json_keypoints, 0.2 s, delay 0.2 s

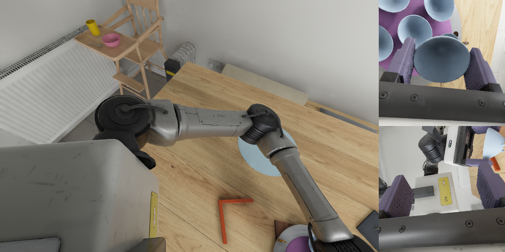R 561 -259 260, -23 97 -8, 6 -6 -100, 88. L 508 -138 147, 33 -56 -76, -59 -75 30, 66. Base. Camera 165 66 634, 4 49 -87, 100 -8 0
{"right": {"points": [589.0, -375.6, 268.9, 557.9, -255.8, 313.6, 564.2, -262.8, 205.8]}, "left": {"points": [468.0, -70.4, 238.1, 482.3, -170.3, 160.1, 533.4, -105.8, 134.5]}, "base": [0.0, 0.0, 0.000]}

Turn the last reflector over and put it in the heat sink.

{"right": {"points": [589.0, -375.8, 269.0, 557.9, -256.0, 313.7, 564.2, -263.0, 205.8]}, "left": {"points": [465.8, -90.5, 220.5, 477.7, -145.9, 108.3, 507.1, -77.6, 102.5]}}
